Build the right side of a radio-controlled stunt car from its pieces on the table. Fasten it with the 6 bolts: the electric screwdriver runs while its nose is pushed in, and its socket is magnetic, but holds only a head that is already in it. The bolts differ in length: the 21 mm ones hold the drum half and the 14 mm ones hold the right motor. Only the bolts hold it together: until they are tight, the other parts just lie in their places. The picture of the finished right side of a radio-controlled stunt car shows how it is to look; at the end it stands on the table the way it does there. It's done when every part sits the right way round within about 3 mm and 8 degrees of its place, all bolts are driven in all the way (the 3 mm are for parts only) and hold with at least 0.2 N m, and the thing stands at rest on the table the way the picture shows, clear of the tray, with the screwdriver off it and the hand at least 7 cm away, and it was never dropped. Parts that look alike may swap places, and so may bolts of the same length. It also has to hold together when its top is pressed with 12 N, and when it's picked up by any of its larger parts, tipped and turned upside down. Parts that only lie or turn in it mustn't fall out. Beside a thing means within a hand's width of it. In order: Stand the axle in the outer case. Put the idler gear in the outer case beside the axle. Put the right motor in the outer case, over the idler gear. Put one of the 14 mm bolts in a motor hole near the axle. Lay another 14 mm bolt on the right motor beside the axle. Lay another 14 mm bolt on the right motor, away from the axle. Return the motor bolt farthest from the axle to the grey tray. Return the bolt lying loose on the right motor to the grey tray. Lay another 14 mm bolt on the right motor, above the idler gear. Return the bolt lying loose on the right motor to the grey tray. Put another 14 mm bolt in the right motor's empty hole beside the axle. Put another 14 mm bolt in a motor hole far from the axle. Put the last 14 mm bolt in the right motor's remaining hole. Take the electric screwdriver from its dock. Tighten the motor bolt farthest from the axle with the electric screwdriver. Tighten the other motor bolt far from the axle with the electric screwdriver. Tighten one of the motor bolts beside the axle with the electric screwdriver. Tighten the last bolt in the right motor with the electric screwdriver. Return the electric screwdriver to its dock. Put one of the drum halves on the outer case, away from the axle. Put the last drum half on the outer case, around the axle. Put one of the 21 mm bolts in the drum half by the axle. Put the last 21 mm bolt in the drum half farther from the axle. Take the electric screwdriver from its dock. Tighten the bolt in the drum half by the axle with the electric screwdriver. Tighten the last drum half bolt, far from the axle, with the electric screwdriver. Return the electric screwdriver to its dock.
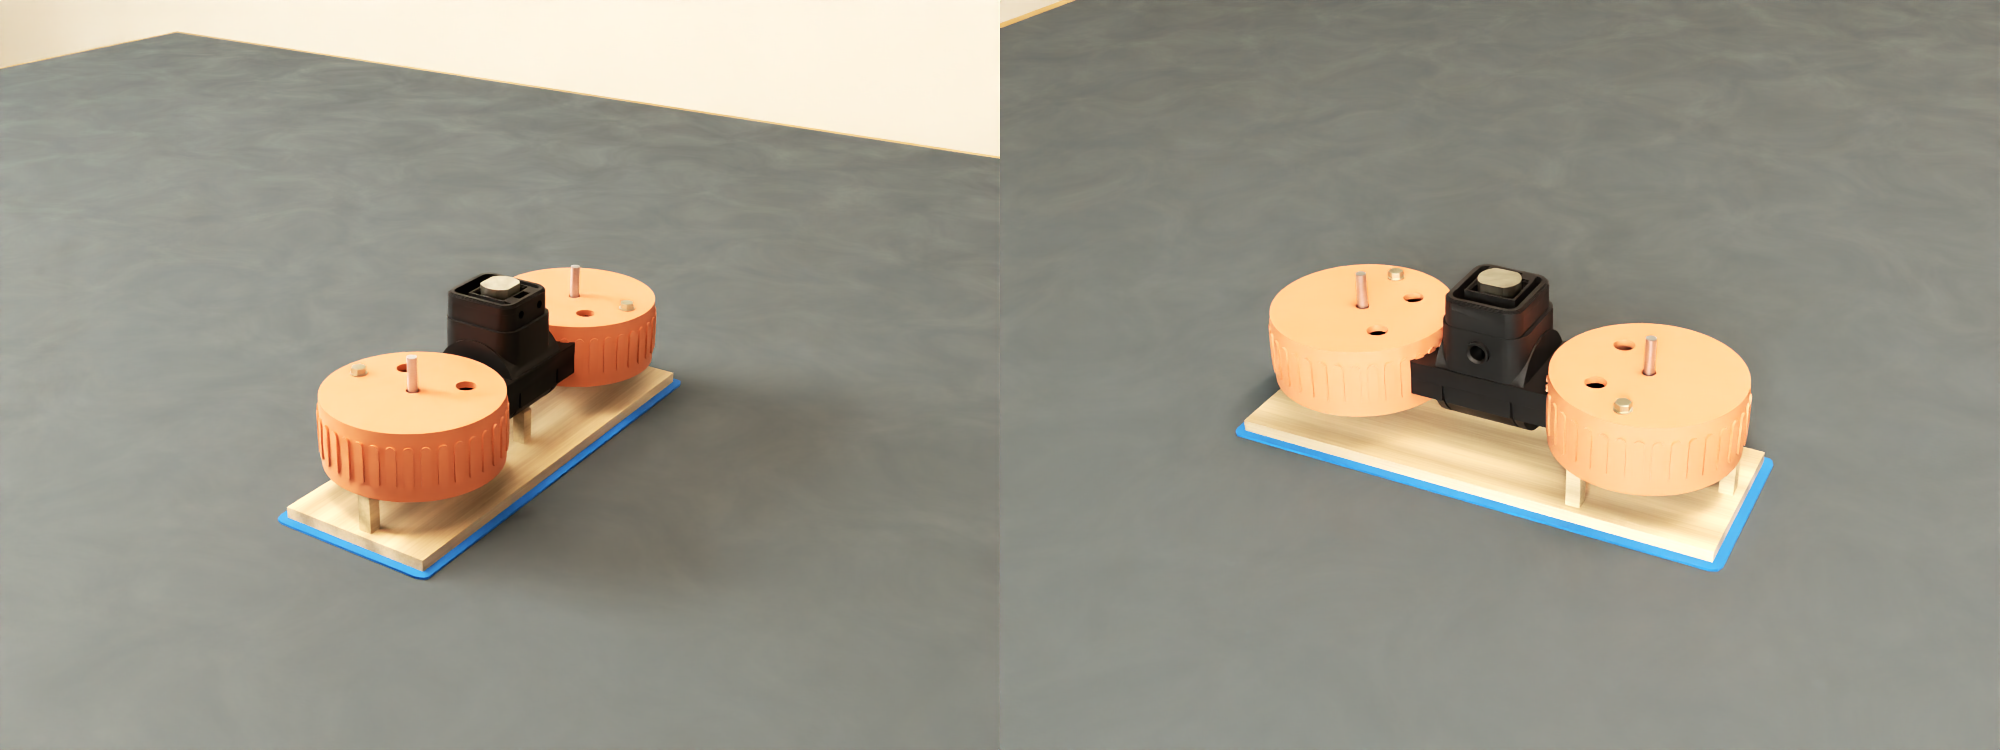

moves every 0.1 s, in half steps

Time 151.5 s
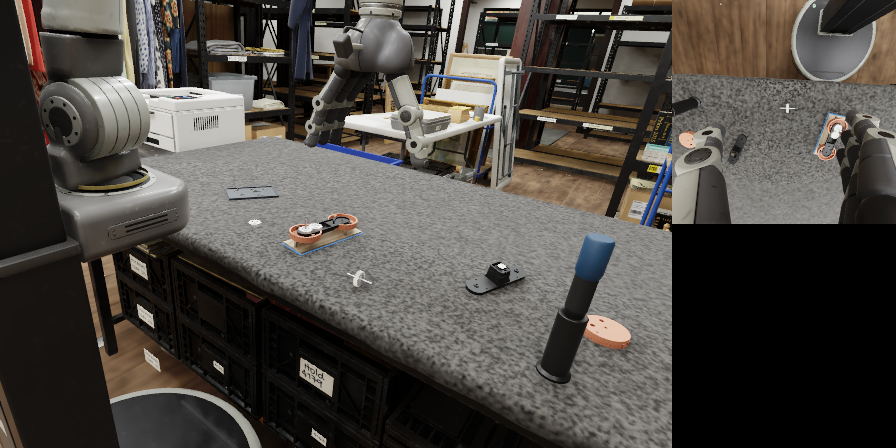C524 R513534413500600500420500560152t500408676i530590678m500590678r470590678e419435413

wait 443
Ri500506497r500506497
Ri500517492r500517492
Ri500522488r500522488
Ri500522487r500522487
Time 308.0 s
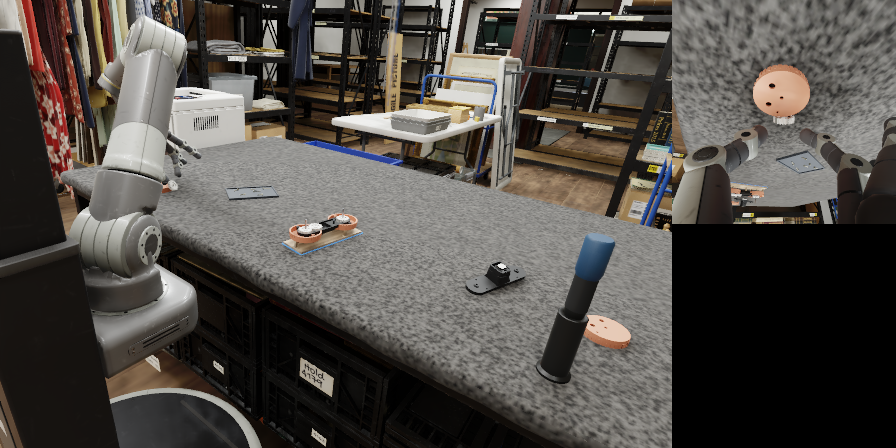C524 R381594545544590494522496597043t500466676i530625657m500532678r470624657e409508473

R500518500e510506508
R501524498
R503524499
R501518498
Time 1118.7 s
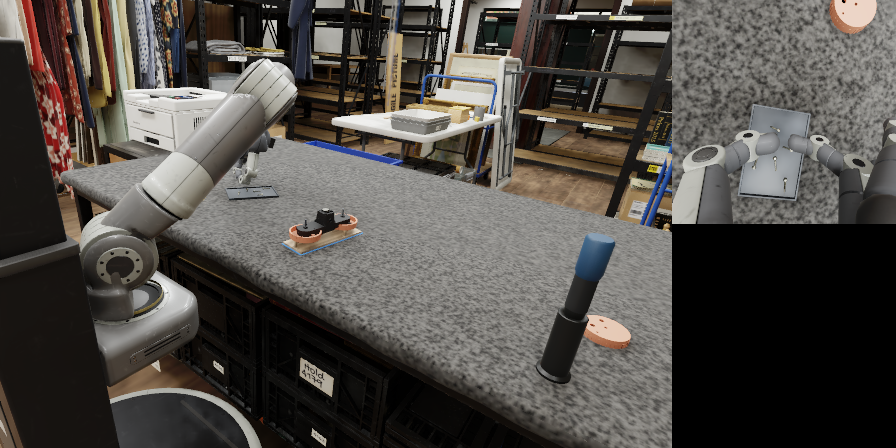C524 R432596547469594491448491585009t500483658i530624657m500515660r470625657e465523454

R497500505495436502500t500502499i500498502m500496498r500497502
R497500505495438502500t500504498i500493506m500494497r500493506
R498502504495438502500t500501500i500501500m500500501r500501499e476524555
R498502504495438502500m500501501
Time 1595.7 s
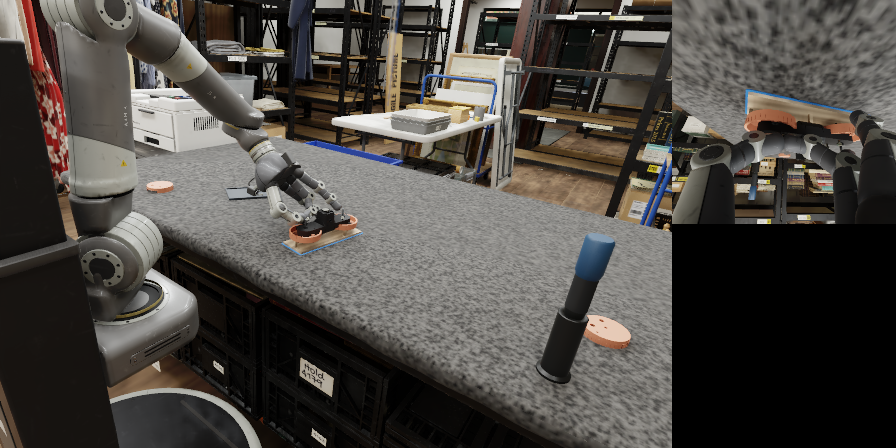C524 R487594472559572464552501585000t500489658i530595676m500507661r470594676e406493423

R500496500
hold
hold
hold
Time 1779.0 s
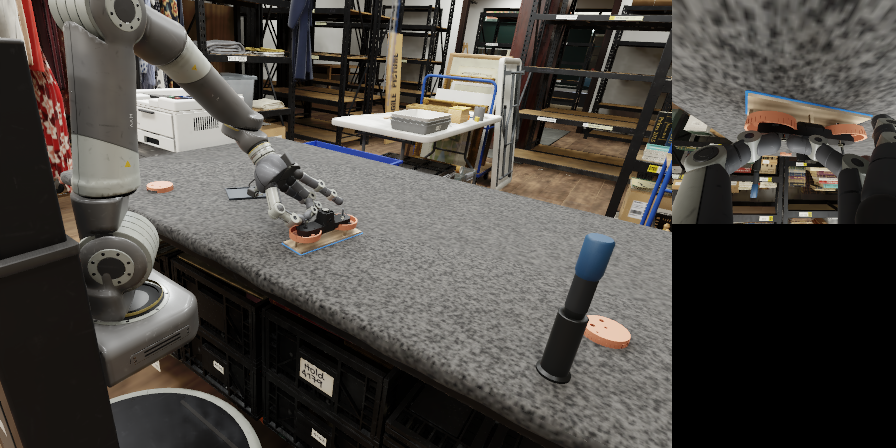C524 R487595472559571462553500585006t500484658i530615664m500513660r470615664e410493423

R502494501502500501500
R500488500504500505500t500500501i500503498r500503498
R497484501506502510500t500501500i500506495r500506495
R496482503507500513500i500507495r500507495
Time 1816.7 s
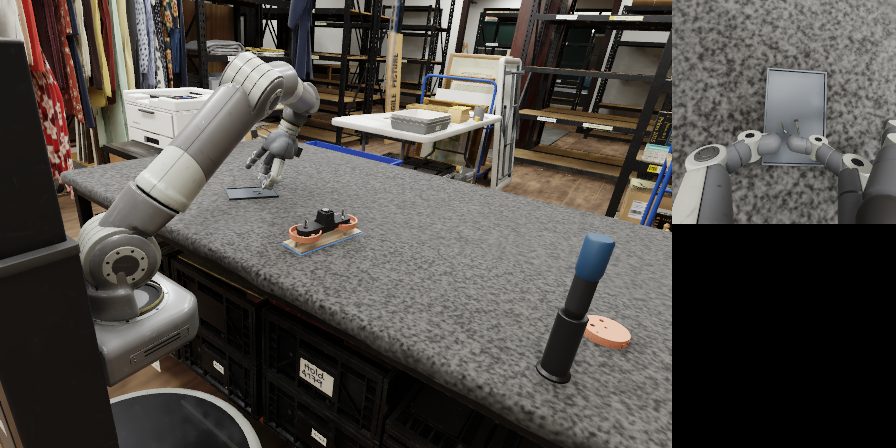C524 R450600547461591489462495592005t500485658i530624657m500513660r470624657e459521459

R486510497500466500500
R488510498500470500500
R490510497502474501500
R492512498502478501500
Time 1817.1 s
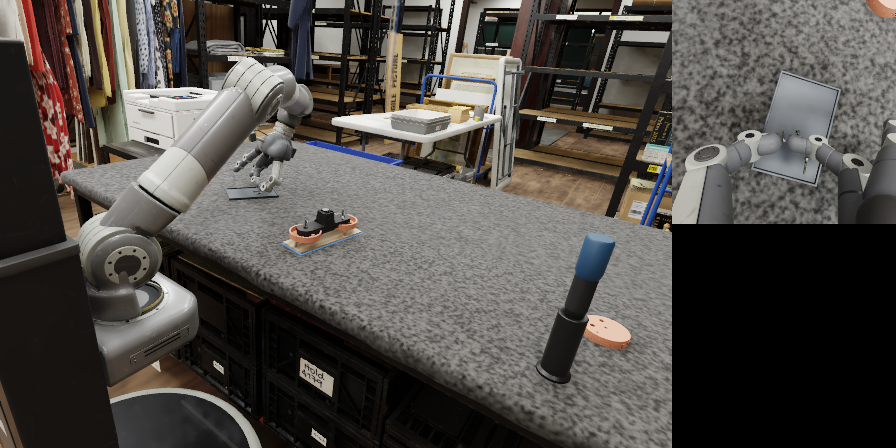C524 R447602546464591481441494581005t500485658i530624657m500513660r470624657e459524463

R492512498500484500500
R496512498500492500500
R498510499
R500506500
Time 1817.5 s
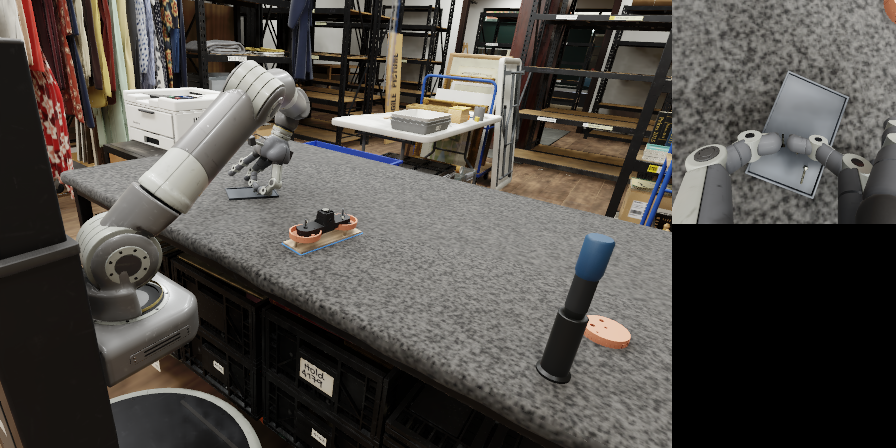C524 R446605546466591479435493576005t500485658i530624657m500513660r470624657e459525464

R498504499500500500500
hold
hold
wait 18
R502500501
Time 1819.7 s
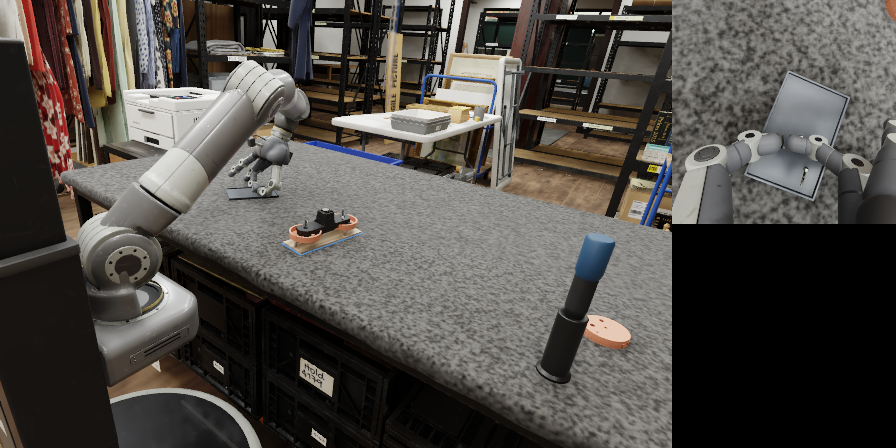C524 R446605546466591479435493576005t500485658i530624657m500513660r470624657e459525464

R502498501
R502498501
hold
hold
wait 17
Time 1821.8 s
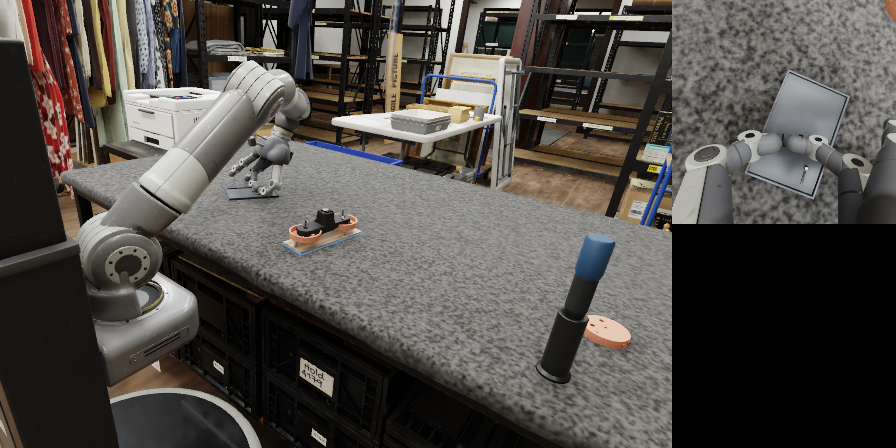C524 R446605546466591479435493576005t500485658i530624657m500513660r470624657e459525464

R500500500500498500500
hold
hold
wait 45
R500500500500498500500
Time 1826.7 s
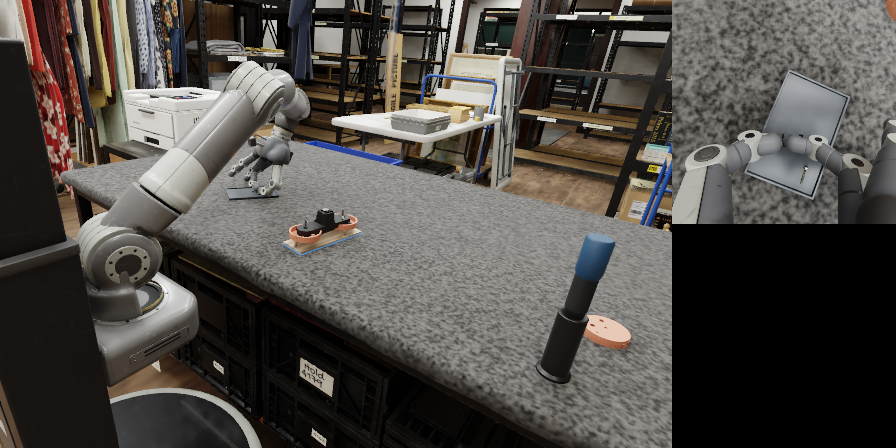C524 R446605546466591478435493575005t500485658i530624657m500513660r470624657e459525464

hold
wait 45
Rt500503500m500497500
Rt500505500m500495500
hold
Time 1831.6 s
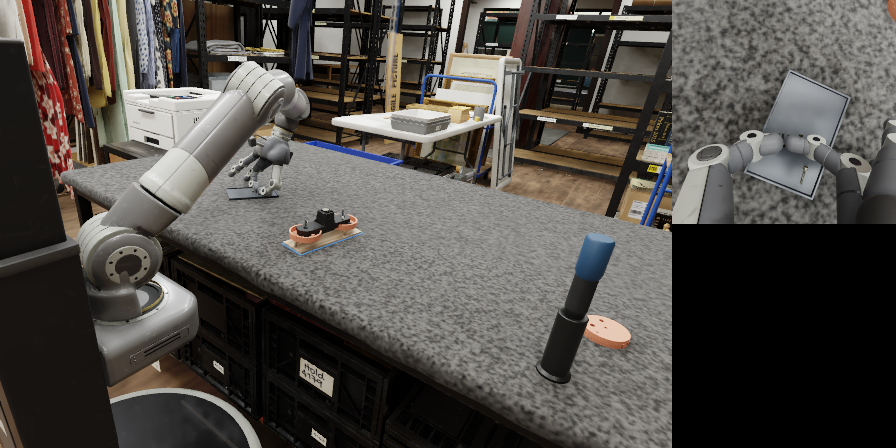C524 R446605546466591478434493575000t500488658i530624657m500510660r470624657e459525465

Rt500504500m500495500
Rt500500499m500498499r500499501
Rt500503498i500495505m500495497r500495505
Rt500504498i500493506m500493496r500493506
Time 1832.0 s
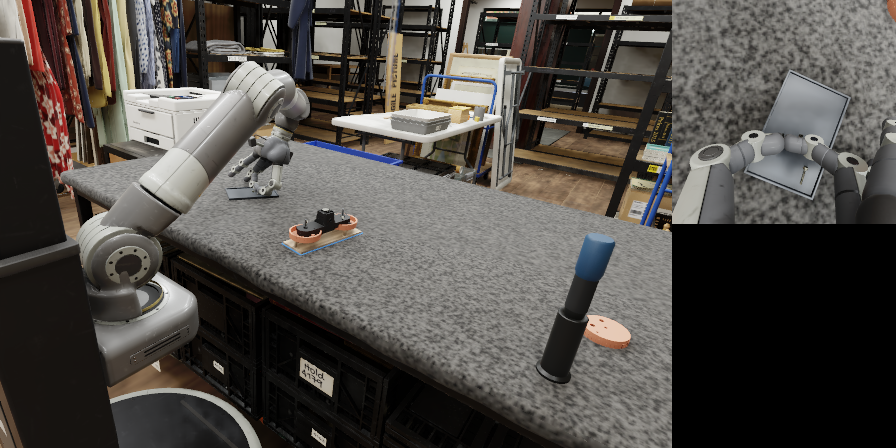C524 R446605546466591478434493575000t500489657i530622659m500508660r470622659e459525465

Rt500504498i500493506r500493506
Ri500492506r500492506
Ri500492506r500492506
R501498498t500505497i500492506m500491495r500492506
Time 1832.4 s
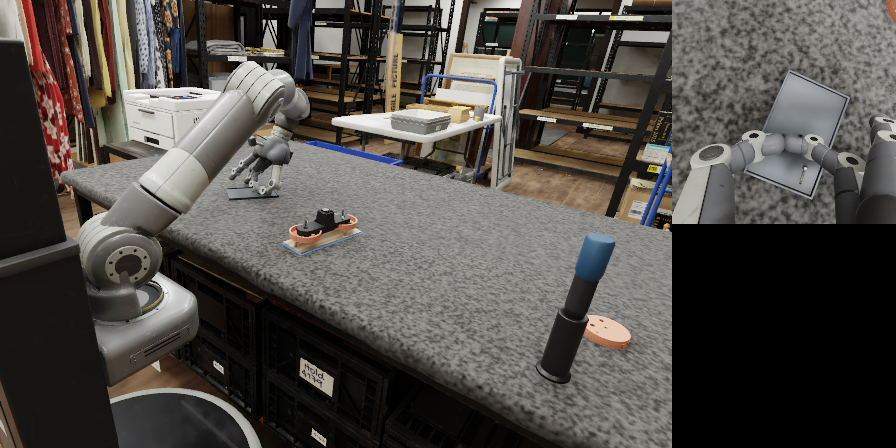C524 R446605546466591478434493575000t500489658i530612667m500508660r470616665e459525464

R503498499t500508495i500492505m500486492r500492506
R504494502t500509495i500494504m500486491r500492505
R508488507498502499500i500495503r500493505
R511484508i500495503m500485491r500494504
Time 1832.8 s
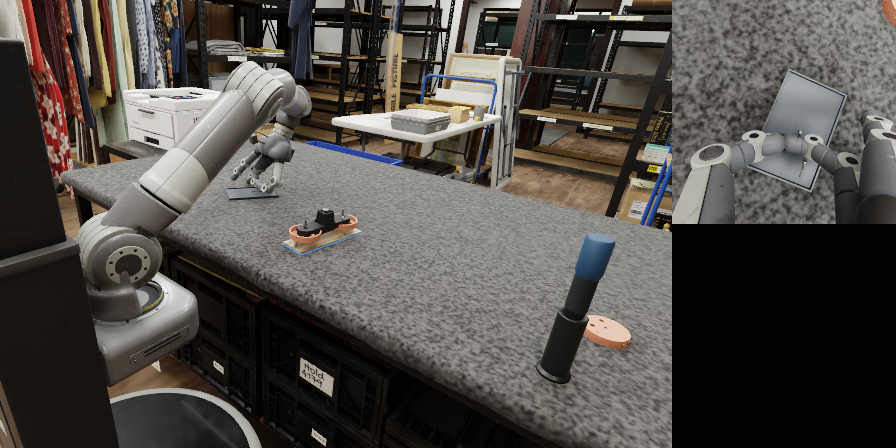C524 R448603547466591478435493575000t500489658i530605672m500508660r470608670e459525465

R515482510r500494503
R513482509r500498501e505510507
R510486508500502500500i500498501r500498501
R507490504i500498501r500496502
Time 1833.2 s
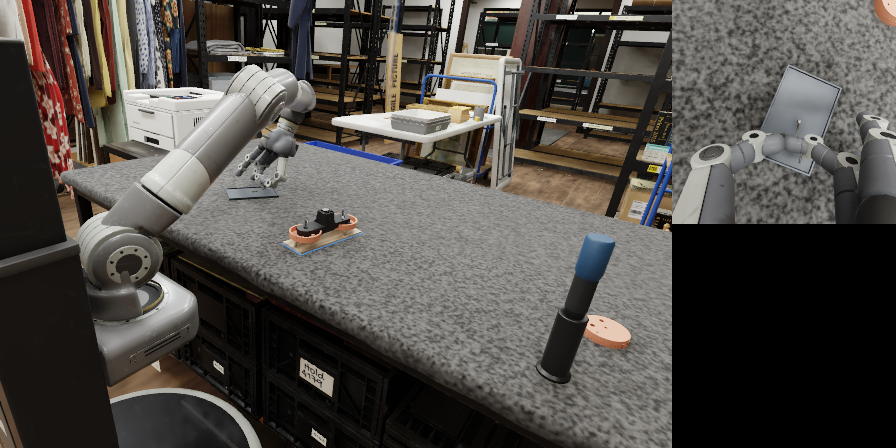C524 R450600549466591479435493576000t500489658i530601674m500508660r470604672e459527466

R504496502r500496502
Ri500498501r500497502
Rr500497501
hold
Ri500499500
Rr500497501
Ri500498500r500496501
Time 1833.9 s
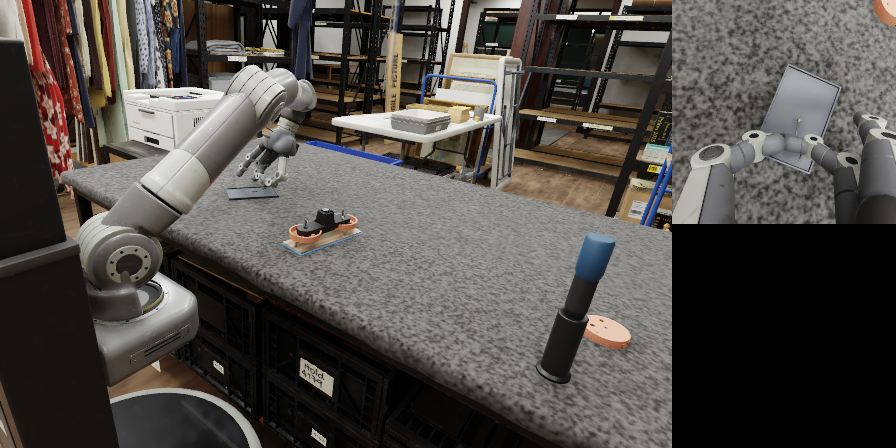C524 R451599549466591478435494576000t500489658i530598675m500508660r470596676e459527467

Ri500497501r500497501
Ri500496501
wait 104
R499496497
R500492496500504500500
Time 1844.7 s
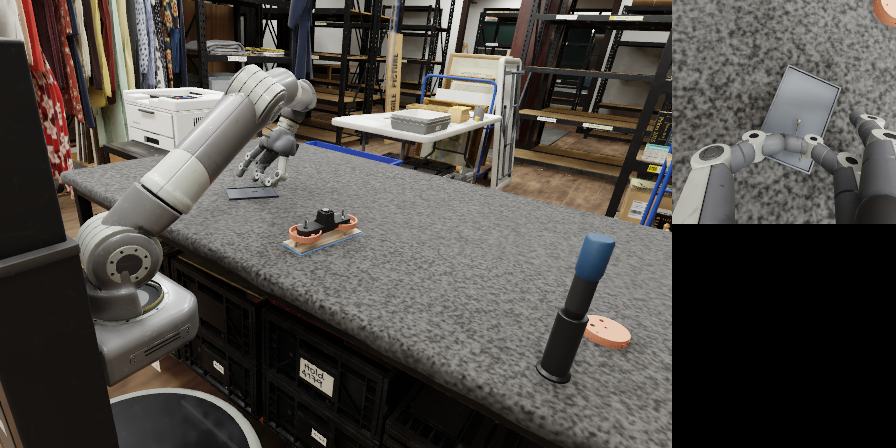C524 R450599549466591479436494576000t500489658i530594676m500508660r470595676e459527466

R502486492501510498500
R504482489502516496500
R507478483503524495500
R509476480504532493500
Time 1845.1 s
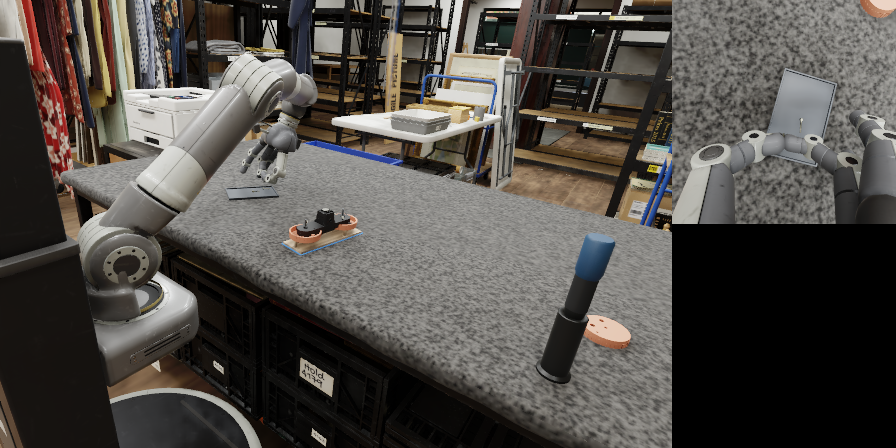C524 R452595546466593485448494585000t500489658i530594676m500508660r470595676e458522461

R511476476505538491500
R513478473505540491500
R514478471505542491500
R514476471503544490500
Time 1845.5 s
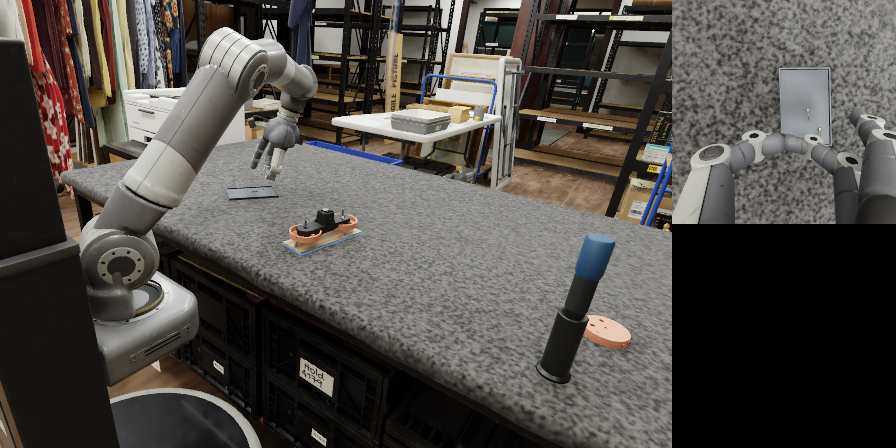C524 R455590540470595499477494597000t500489658i530594676m500508660r470594676e453511448

R511476472501544489500
R511478472500542491500
R513478473499542490500
R513478473499542490500
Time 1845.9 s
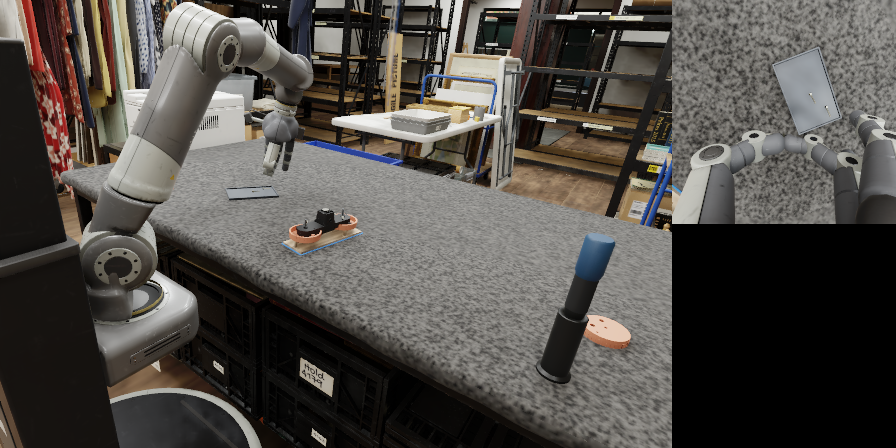C524 R457585534479598507510495599000t500489658i530594676m500508660r470594676e443503438

R512478474497542489500
R509478475497542489500
R511482476497542489500
R512482474494542490500
